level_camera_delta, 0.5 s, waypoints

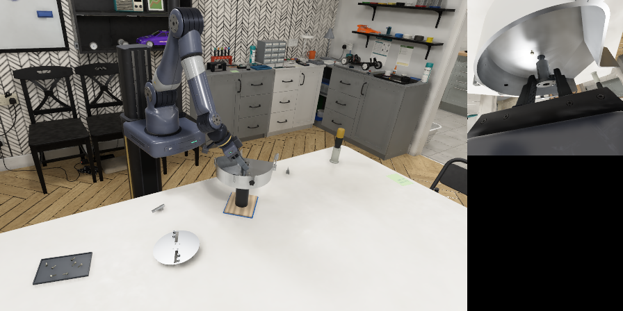R 70 585 1048, 60 79 11, -19 1 98, 35. Base. Camera 776, 2 46 89, 100 -5 0

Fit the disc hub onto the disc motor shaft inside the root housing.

R499511500501502499465 B500500500
